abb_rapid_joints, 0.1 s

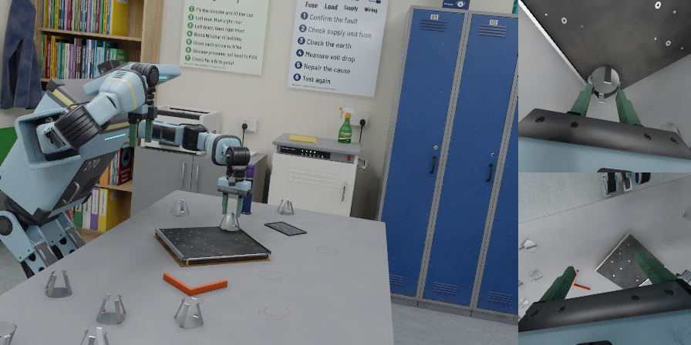R joints 140 50 -66 119 -58 115 -101, 367 -228 353, 1 0 -100, 0 100 0, 110. L joints 119 1 -91 49 -91 88 -49, 630 19 96, -1 0 -100, -99 13 1, 43. Torso joints 356. Base. Camera 1062 -1913 649, -17 97 -20, 97 20 11
T_ROB_R: MoveAbsJ [139.6,50.2,-66.2,119.3,-58.0,115.4,-100.8], vmax, fine, tool0;
T_ROB_R: g_MoveTo 110.0;
T_ROB_L: MoveAbsJ [118.7,0.7,-90.9,49.1,-90.7,88.1,-49.1], vmax, fine, tool0;
T_ROB_L: g_MoveTo 42.5;
Set_torso [355.9];
Set_base [0.0,0.0,0.0];

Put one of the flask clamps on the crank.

T_ROB_L: MoveAbsJ [118.4,0.8,-91.0,49.5,-90.9,87.8,-48.9], vmax, fine, tool0;
T_ROB_L: g_MoveTo 32.8;
